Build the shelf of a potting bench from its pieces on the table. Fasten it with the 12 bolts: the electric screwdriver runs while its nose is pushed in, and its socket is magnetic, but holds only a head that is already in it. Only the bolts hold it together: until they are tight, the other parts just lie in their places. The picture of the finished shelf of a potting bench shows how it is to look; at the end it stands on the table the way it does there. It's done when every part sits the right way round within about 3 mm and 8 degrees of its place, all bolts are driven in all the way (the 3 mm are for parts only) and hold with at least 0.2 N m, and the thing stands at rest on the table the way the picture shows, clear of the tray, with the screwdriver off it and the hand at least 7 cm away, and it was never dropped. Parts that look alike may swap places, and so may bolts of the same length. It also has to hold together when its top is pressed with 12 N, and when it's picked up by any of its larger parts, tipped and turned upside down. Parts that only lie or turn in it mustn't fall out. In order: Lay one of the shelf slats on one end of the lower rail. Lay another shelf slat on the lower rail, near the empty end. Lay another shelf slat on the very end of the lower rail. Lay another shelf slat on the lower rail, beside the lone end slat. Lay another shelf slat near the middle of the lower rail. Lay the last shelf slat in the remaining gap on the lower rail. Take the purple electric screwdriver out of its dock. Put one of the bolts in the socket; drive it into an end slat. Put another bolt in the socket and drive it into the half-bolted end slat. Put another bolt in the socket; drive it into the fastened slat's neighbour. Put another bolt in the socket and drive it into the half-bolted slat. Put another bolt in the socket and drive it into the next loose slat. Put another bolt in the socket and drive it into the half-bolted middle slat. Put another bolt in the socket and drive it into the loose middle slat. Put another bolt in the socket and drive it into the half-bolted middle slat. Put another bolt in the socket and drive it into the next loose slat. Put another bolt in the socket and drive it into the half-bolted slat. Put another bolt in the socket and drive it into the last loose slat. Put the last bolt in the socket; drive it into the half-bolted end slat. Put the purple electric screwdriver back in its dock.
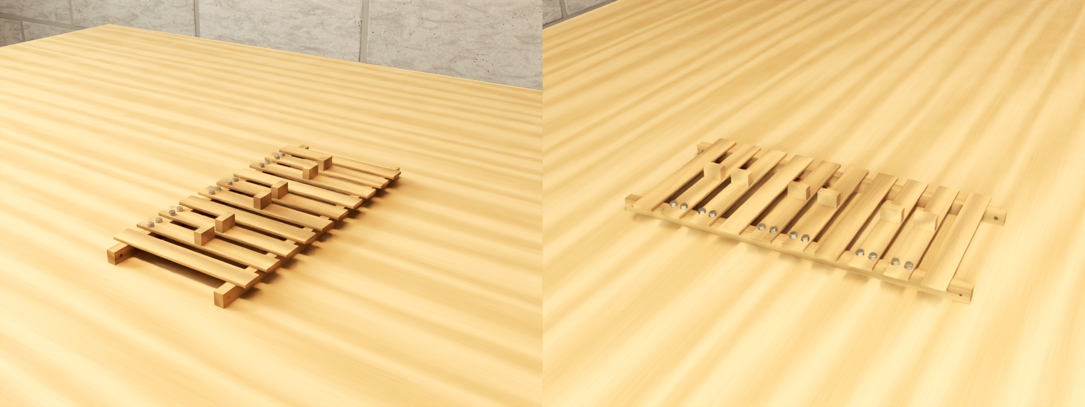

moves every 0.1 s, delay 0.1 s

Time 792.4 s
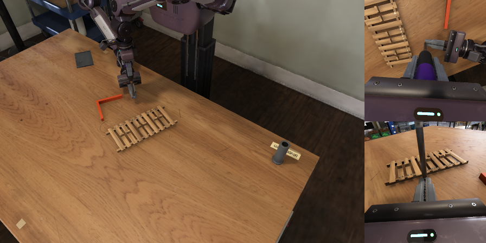C548 R445726493528528408404500471001e389650590 L444687493500600500470500596031e500580459

hold
hold
L501499500500492500500
L502499500500479500500
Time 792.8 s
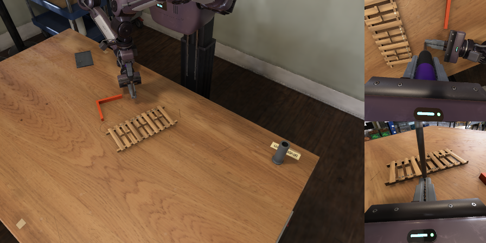C548 R445726493528527408404500470001e389650590 L444687493500600500469500595031e500580459

L502500500500465500500
L502500500500456500500e500511494
L502500499500452500500
L503499500500450500500
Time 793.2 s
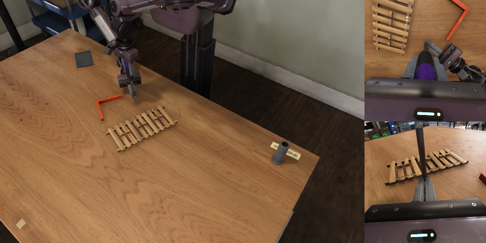C548 R445726493528527408404500470001e389650590 L444688493500600500423500564031e500584456

L503498500500453500500
L503498500500459500500
L502499500500469500500e499506498
L502499500500479499500
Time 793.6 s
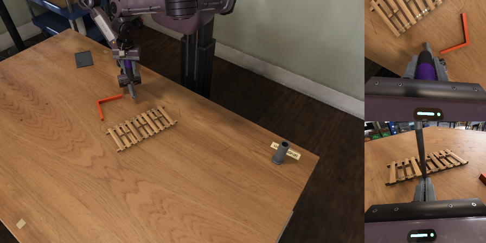C548 R445726493529527408404500470001e389650590 L445688492499600500400499503031e501590453

L502498500499492499500
L502498501499505500500
L502498500500508500500
L502498500500505499500
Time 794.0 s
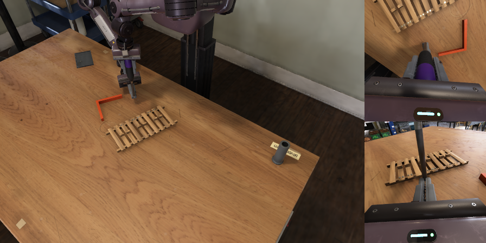C548 R445726493529527408404500470001e389650590 L445688493500600500400500496031e501590453

hold
hold
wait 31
R501500500500500501514
R501500500500500501507
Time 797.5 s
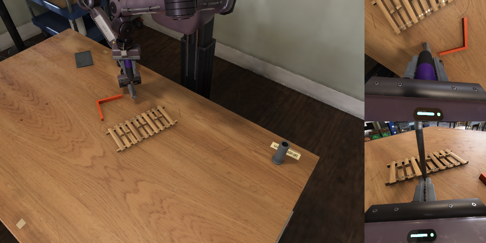C548 R445726493529527408404500470001e389650590 L445688493500600500400500499031e501590453

hold
hold
L501498500
hold
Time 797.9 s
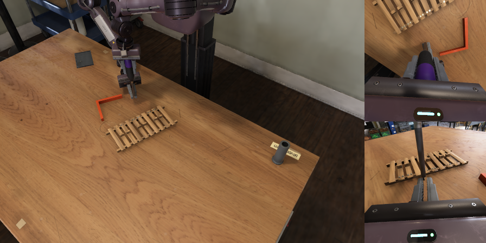C548 R445726493528527408405499470007e389650589 L445688492501600500400501499031e501590453

R501499501 L501499500500500501500
R501499503
R500499506
R499499510
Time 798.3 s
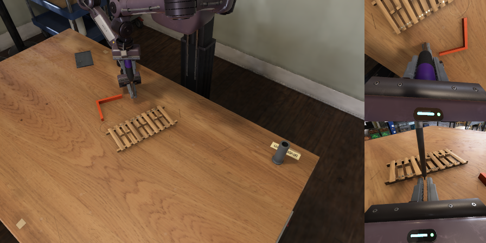C548 R444726494528527408404499470007e389650590 L445688492500600500400500499031e501590453

R497499515 L501497500
R494500522e500494519 L501494499
R489500529502500501493 L499492494
R479500534505500503500 L497493485500502500500
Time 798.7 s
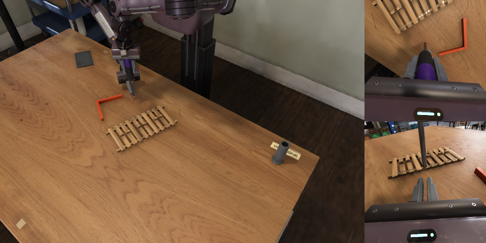C548 R442726502528528408404499470007e389648595 L444687492500600500400500499031e501590453

R471500534509499506500 L495496475500504500500
R468500532512498508500e500463537 L492500466500504500500
R466500530513498509500 L490502461500505501500
R464500531514498509500 L490503460500506501500
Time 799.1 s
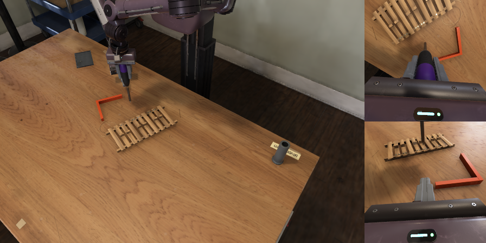C548 R429726517526544414405495469000e388635610 L441686479500600500400500504031e503589452

R464500529514497509500 L490503463500505500500e498500501
R464500530514497509500 L492504467499504500500
R463500531514497509500 L494504473499504501500
R464500531515497509500 L496506481
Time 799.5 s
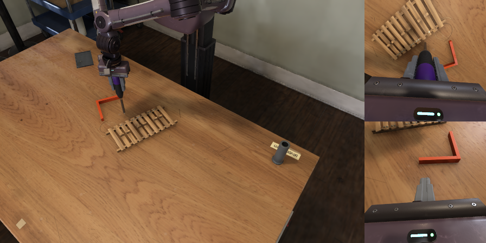C548 R412726530522564426407490464000e392620623 L436688464500600500401500512031e504589451

R464500530515497508500 L499506487500501500500
R463499530515497508500 L500506494500501500500
R463499531515496508500 L501504499
R463499531515496508500e506497507
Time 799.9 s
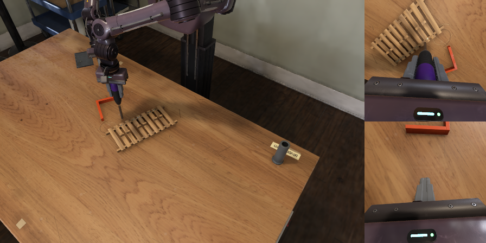C548 R396726544516581444411487457000e397612630 L435692459500600500401500514031e503591451

R464499531515496508500
R463498531515496508500
R463499531516496507500
R463500531516496507500
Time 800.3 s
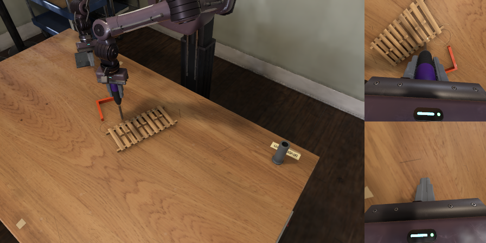C548 R379726558509593465415488448000e400611633 L435692459500600500401500514031e503592451

R463499530516495507500
R463499530516495506500
R465499528515496506500
R470500525513496505500
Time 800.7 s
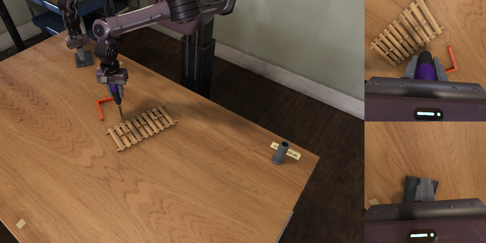C548 R362726572501599488420494441000e397612630 L435692459500600500401500514031e503592451

R476502521511497504500
R482504516509497503500
R488505511506498503500
R494506505
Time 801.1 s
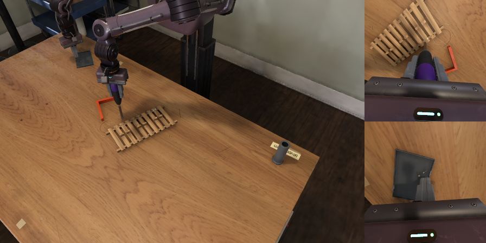C548 R352727580497600503423500436000e394615626 L435692459500600500401500514031e503592451

R499505502501500501500
hold
hold
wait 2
R501499500
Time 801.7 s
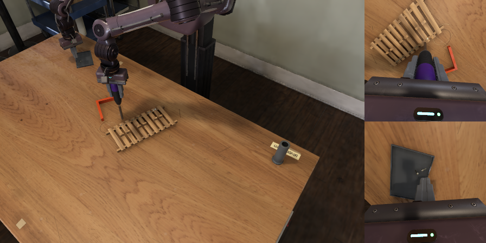C548 R351729581495600505423500436000e393616624 L435692459500600500401500514031e503592451

hold
hold
hold
hold
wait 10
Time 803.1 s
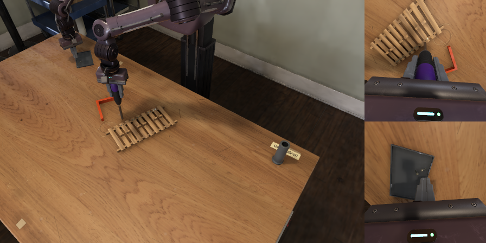C548 R351729581495600505423500436000e393616624 L435692459500600500401500514031e503592451

hold
hold
hold
hold
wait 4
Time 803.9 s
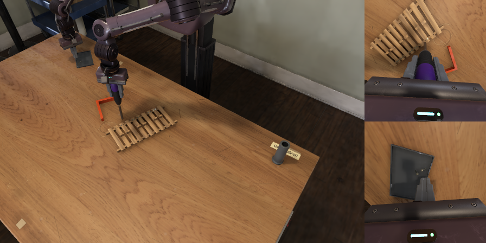C548 R351729581495600505423500436000e393616624 L435692459500600500401500514031e503592451

hold
hold
hold
hold
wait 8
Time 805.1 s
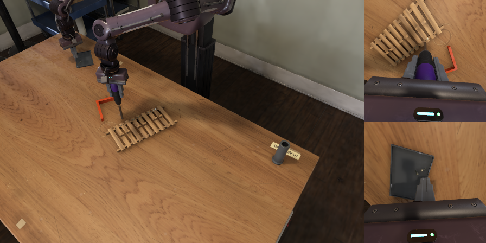C548 R351729581495600505423500436000e393616624 L435692459500600500401500514031e503592451

hold
hold
hold
hold
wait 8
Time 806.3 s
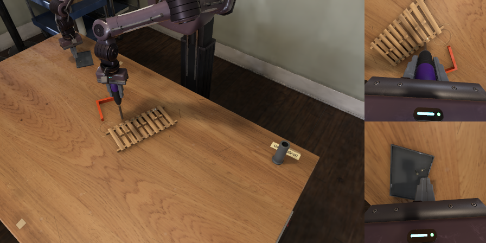C548 R351729581495600505423500436000e393616624 L435692459500600500401500514031e503592451

hold
hold
hold
hold
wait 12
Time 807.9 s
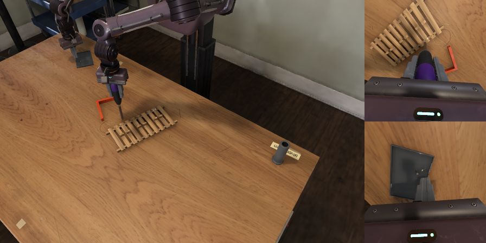C548 R351729581495600505423500436000e393616624 L435692459500600500401500514031e503592451

hold
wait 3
R502501500499500499500 L501501499
R503504499498499498500 L501505498
R504508499498499498500 L501507499
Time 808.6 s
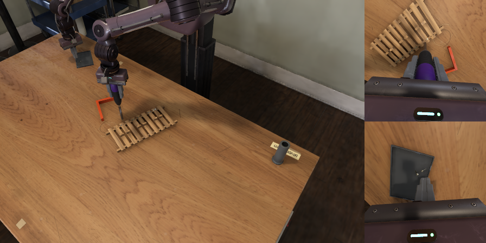C548 R351730581496600504423500436000e393616624 L434693459500600500401500514031e503592451

R505510498497499497500 L501507499
R504510498497499498500 L501507499
R502509499 L502506500
R501508500499500500500 L502504501
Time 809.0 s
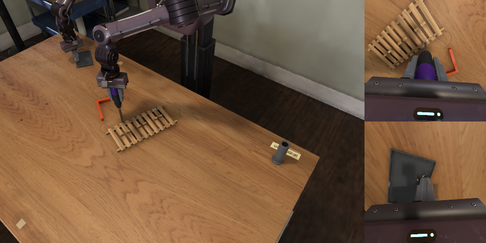C548 R352735580500600500424500435000e392617623 L434696458500600500401500514031e502594450

R502506500 L502503501
R502503500
R501501500 L502500500
R501500501 L502500500e496499503
